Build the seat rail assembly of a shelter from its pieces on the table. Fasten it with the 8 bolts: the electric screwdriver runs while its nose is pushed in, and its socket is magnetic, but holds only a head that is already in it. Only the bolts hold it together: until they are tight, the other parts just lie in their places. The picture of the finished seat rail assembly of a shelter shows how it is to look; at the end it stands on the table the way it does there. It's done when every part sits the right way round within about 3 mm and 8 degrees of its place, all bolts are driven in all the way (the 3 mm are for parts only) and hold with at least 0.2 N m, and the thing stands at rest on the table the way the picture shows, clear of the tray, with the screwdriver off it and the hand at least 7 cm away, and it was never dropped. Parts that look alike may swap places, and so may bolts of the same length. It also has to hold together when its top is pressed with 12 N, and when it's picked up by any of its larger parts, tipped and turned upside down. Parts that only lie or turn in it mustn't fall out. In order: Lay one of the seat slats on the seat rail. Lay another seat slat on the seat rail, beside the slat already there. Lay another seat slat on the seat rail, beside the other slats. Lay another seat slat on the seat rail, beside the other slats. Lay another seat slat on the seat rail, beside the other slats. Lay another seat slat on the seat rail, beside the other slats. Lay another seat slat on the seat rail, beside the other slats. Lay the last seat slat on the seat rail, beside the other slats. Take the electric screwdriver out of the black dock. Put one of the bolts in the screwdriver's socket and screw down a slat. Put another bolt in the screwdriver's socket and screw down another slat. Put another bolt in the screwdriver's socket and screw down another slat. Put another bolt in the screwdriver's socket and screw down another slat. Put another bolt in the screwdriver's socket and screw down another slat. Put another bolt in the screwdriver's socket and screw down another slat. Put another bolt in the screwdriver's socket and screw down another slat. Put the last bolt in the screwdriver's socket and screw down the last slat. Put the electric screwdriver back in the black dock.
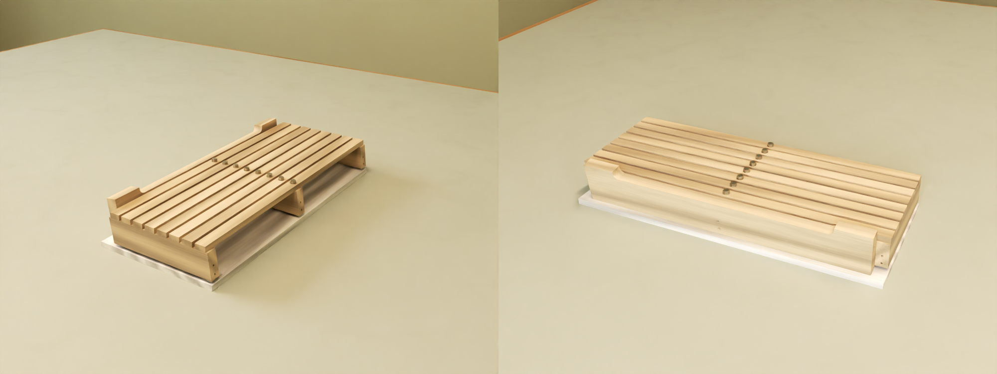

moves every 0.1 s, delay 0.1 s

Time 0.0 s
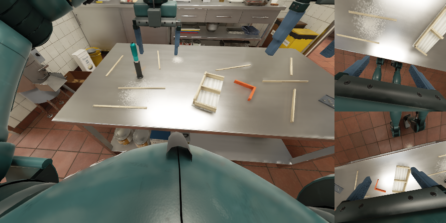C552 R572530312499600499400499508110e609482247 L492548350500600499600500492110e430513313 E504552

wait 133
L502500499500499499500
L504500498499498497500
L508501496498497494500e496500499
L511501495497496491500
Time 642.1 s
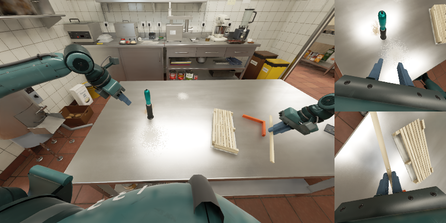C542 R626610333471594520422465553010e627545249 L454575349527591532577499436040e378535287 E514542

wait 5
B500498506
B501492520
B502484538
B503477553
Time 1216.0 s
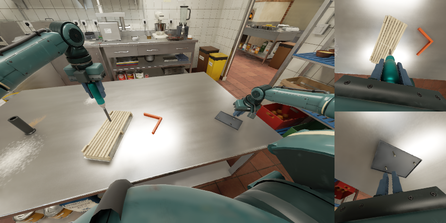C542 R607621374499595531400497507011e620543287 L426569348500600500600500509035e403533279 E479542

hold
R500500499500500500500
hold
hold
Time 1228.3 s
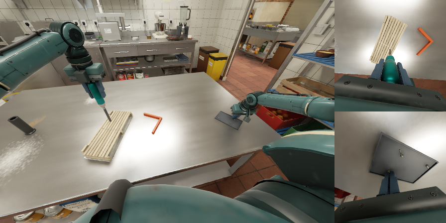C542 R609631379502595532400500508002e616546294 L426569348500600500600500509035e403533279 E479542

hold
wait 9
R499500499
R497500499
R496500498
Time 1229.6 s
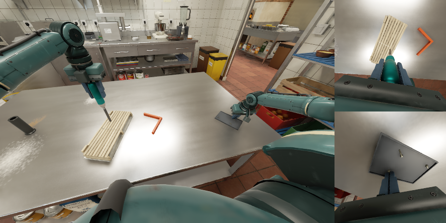C542 R609631379502595532400500508002e616546294 L426569348500600500600500509035e403533279 E479542

R495500498
hold
R500500499500500500514
R500500500500500500507
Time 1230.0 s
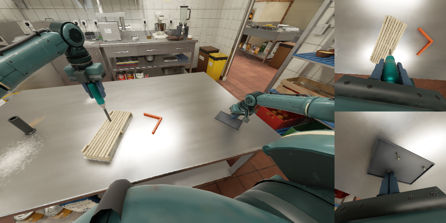C542 R607631378502595532400500508002e617546294 L426569348500600500600500509035e403533279 E479542

R500500500
hold
R501500500499500500500
R501500500494500501500
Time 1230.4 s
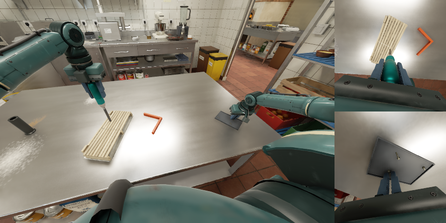C542 R607631378502595532400500508007e617546294 L426569348500600500600500509035e403533279 E479542

R500500500488500501500
R499501499484500501500
R500501498483500501500
R500501498484500501500
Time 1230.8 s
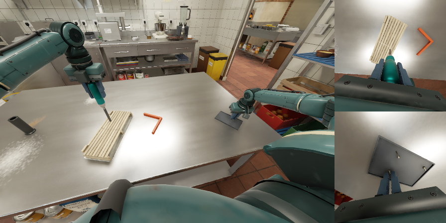C542 R608631378501598520400500508007e613548299 L426569348500600500600500509035e403533279 E479542

R499500499488500501500
R499500500493500501500
hold
hold
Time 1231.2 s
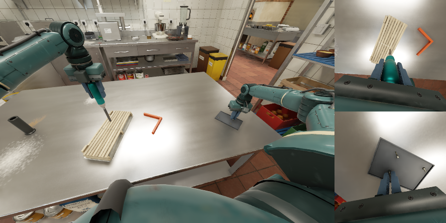C542 R607632377499600499400499508007e606550307 L426569348500600500600500509035e403533279 E479542

hold
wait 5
R500501500
R500502500
R500503500
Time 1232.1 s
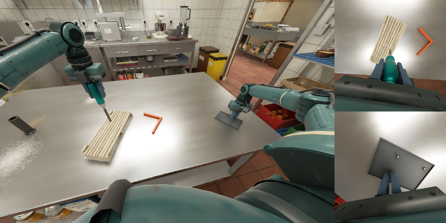C542 R607632377499600499400499508007e606551307 L426569348500600500600500509035e403533279 E479542

R500503500
R500500500
hold
hold
hold
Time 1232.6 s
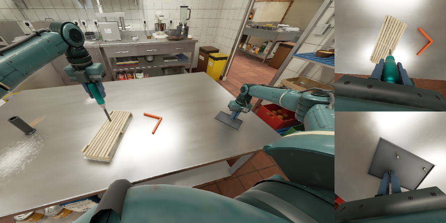C542 R607632377499600499400499508007e606551307 L426569348500600500600500509035e403533279 E479542

hold
hold
hold
hold
R500500500500500500493
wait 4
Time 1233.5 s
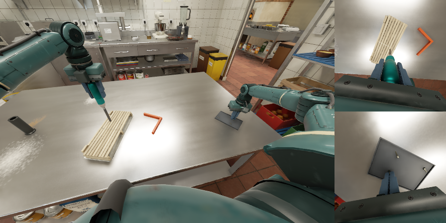C542 R607632377499600499400499508002e606551307 L426569348500600500600500509035e403533279 E479542

hold
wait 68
L501499500
R500495499 L506499501
R500490499 L514499502
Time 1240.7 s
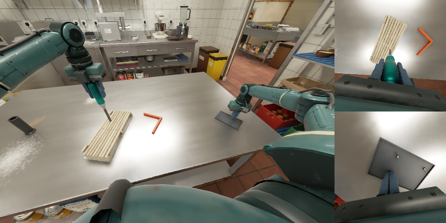C542 R607632377499600499400499508002e606551307 L427569348500600500600500509035e403533279 E479542

R498483499500501501500 L527498503
R494479498500502502500 L537498504
R483479497499505504500 L542498504
R472482496499508507500 L539498503
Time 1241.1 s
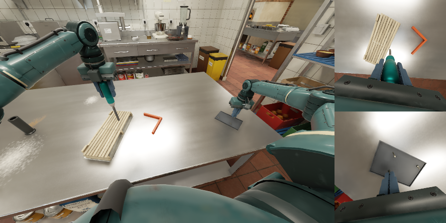C542 R605625377497600499401498510002e608548305 L439568349500600500600500509035e409533282 E479542

R459489493498511511500 L528498502
R452494491497513514500 L517498502
R448497490496514515500 L507499501
R446498490495514515500
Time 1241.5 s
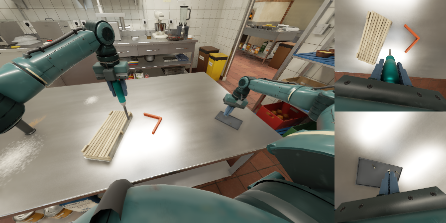C542 R588620374481598498405482527002e610547303 L450568350500600500600500509035e417533285 E479542

R446498490494513514500e499500502 L500499500
R446497491494513514500 Le499497499
R446497492494514515500e497503503
R446498491493513515500
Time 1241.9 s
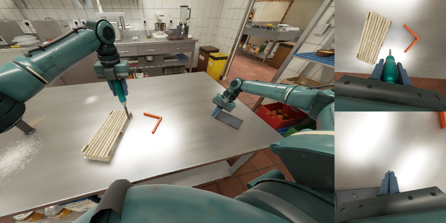C542 R565620370461592496418467547002e609547303 L450568350500600500600500509035e417533285 E479542

R446499490492513514500
R446495491491512514500
R446496490490512514500
R447497490490512514500
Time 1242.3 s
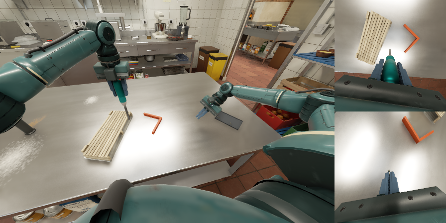C542 R542618366442581494437459566002e607550305 L450568350500600500600500509035e417532285 E479542

R447496490490511514500e491507508
R447495489489510514500
R447495490488510514500
R447496489488509514500
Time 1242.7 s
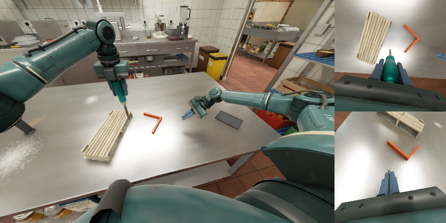C542 R519616361426566493457460581002e603553309 L450567350500600500600500509035e417532285 E479542

R447496490488509514500
R448495489487508514500
R448495489486508514500
R449496489486507513500e478531502
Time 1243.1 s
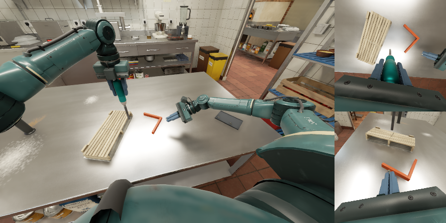C542 R496614357413548492475470592002e596560313 L450567350500600500600500509035e417532285 E479542

R449496490486506513500e474540498
R450496492486505513500e471541496
R451496492486505513500e468538496
R454495493487504512500
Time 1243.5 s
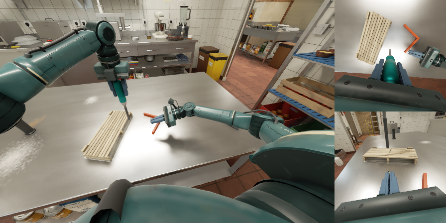C542 R474613353405529491487487598002e585576313 L450568350500600500600500509035e417532285 E479542

R459496494490503509500e469525496
R466496495493502506500
R475498496496501504500e479513497
R482498498
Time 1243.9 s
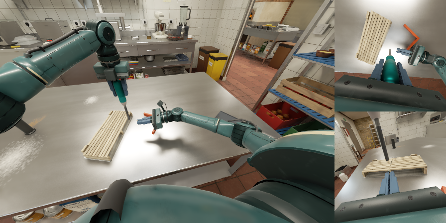C542 R458611351402516492492499600002e572586312 L450568350500600500600500509035e417532285 E479542

R488499498
R493499499
R497500500
hold
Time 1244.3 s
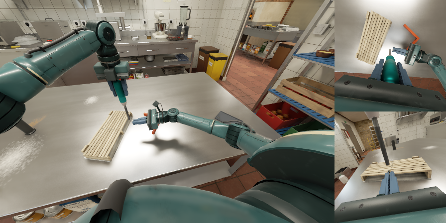C542 R454611350401515492492500600002e567588312 L450568350500600500600500509035e417532285 E479542

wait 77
R499499499
R496499499
R493498499
R492497499
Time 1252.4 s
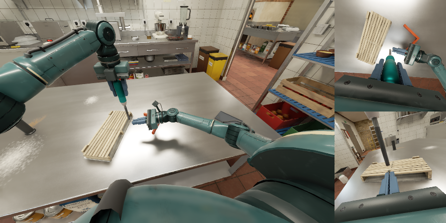C542 R453611350401515492492500600002e567588312 L450568350500600500600500509035e417532285 E479542

R494497499
R496497499
R497497499
R498498500
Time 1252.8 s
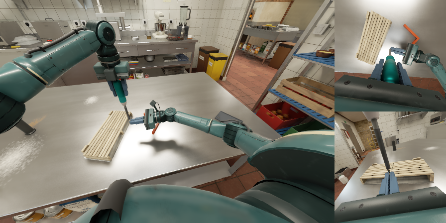C542 R450610350401515492492500600002e565588313 L450568350500600500600500509035e417532285 E479542

R499499500
R500499499
hold
R502500499
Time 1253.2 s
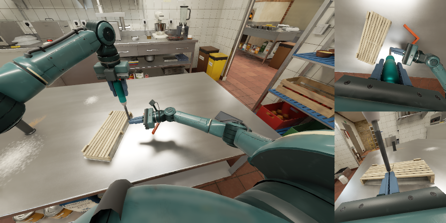C542 R449609349401515492492500600002e565588313 L450568350500600500600500509035e417532285 E479542

R502500499
R502500500
R501499501
R501500502
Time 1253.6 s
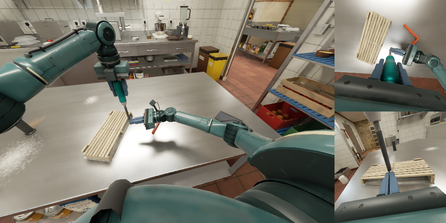C542 R450609349402515492492500600002e565588313 L450568350500600500600500509035e417532285 E479542

R500500502
R499500501
R498499501
R498500500
